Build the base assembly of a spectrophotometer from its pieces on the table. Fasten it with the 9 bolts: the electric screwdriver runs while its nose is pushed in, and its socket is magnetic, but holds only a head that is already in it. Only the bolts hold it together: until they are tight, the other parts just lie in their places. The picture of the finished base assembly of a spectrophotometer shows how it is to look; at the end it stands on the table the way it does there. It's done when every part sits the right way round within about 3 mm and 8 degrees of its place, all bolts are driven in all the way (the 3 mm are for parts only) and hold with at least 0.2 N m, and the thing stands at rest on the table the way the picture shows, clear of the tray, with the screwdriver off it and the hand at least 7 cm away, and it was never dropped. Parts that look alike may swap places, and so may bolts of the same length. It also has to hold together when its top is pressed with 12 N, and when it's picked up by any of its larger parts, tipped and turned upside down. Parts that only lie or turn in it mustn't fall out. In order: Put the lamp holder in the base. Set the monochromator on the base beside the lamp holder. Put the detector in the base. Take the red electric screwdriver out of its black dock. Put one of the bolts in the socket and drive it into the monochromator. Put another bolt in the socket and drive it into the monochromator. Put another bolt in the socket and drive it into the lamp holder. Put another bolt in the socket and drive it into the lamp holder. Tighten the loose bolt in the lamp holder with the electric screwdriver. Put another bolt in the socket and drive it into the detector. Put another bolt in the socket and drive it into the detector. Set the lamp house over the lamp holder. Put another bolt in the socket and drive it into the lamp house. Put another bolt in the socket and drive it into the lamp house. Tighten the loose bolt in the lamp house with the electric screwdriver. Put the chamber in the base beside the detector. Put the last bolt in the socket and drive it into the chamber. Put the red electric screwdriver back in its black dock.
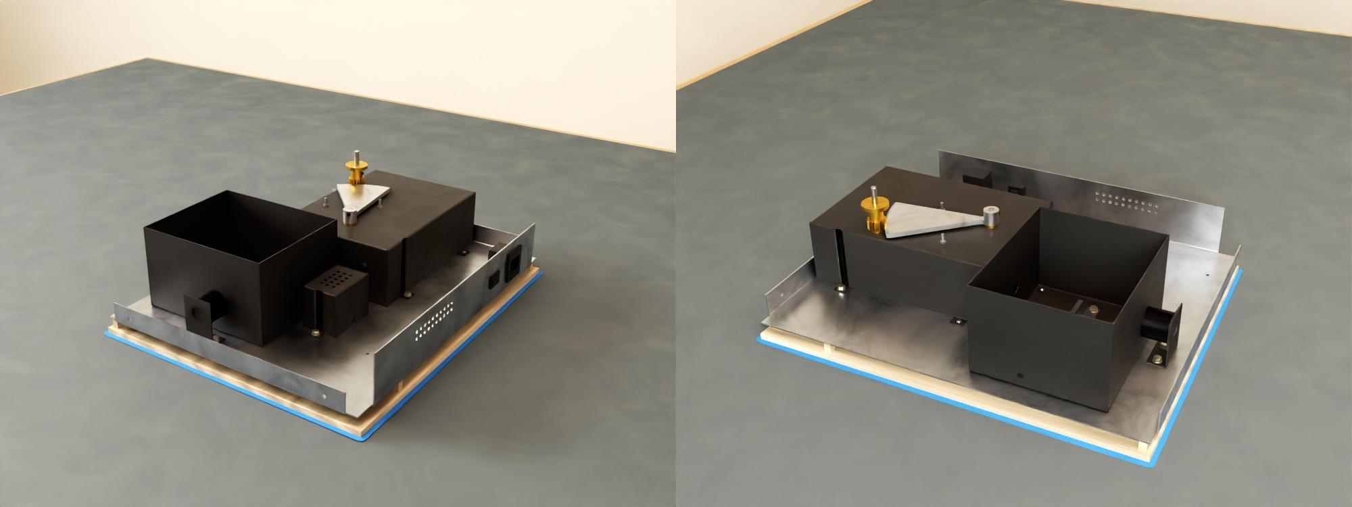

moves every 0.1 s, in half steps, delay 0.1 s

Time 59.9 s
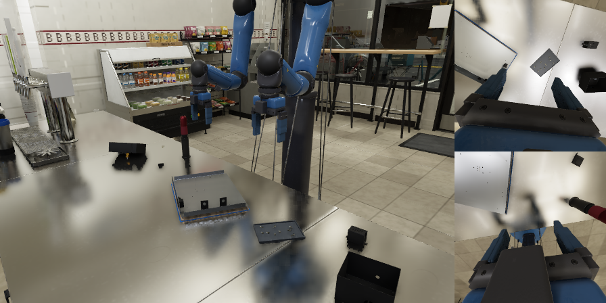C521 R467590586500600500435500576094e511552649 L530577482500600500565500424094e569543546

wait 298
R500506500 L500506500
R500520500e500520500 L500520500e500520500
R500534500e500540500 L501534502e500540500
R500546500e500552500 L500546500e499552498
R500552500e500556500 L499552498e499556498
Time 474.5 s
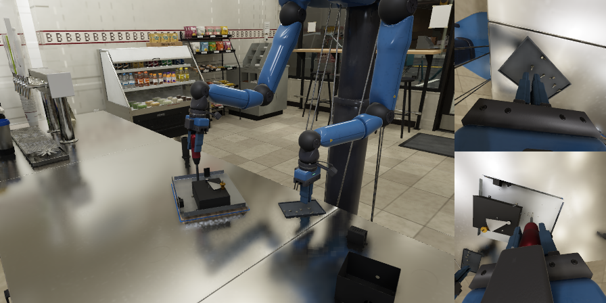C521 R463604531486598487435500576036e536560583 L566643492500600500425500434009e639570524

R502492499
hold
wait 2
R500496500
hold
hold
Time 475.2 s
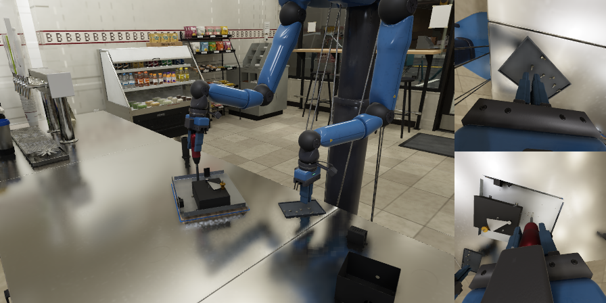C521 R463603531486598487435500576036e536560583 L566643492500600500425500434009e639570524

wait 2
R501498502
R501500502
R501504502
R501504502
R500502500
hold
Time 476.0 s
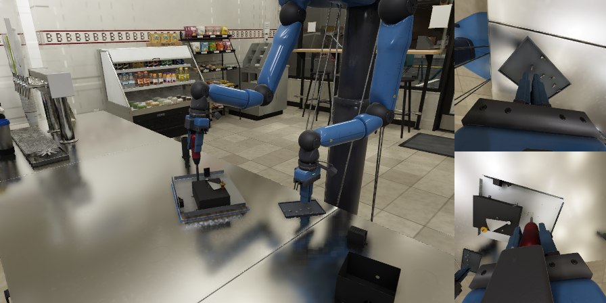C521 R463604531486598487435500576036e536560583 L567643492500600500425500434009e639570524

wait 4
R500502500500500500500
R500500500
R501496502
R500494500
R500492500
R502492499
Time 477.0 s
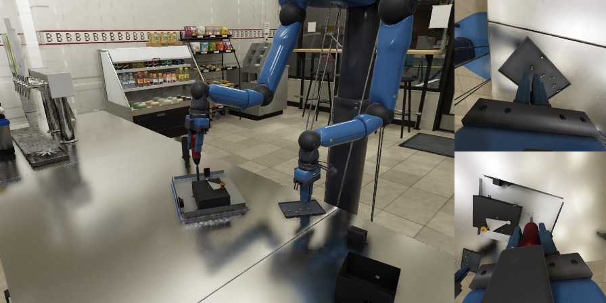C521 R463604531486598488435500576036e536560583 L566643492500600500425500434009e639570524

R502494499
hold
hold
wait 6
R500498500
R500502500
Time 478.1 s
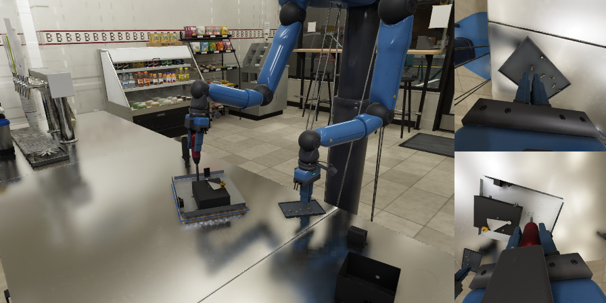C521 R463603531486598488435500576036e536560583 L566643492500600500425500434009e639570524

R500504500
R501504502
hold
hold
hold
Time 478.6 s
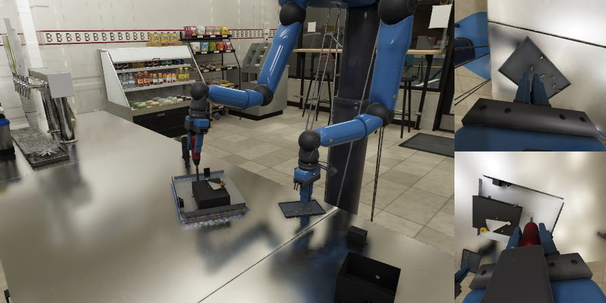C521 R463605531486598488435500576036e536560583 L566643492500600500425500434009e639570524

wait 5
R503496500
hold
hold
hold
R501498502
R501500502
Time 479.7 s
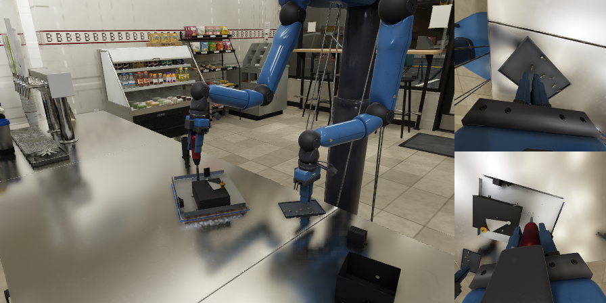C521 R463605531486598488435500576036e536560583 L566643492500600500425500434009e639570524

R501502502
R500502500
hold
hold
hold
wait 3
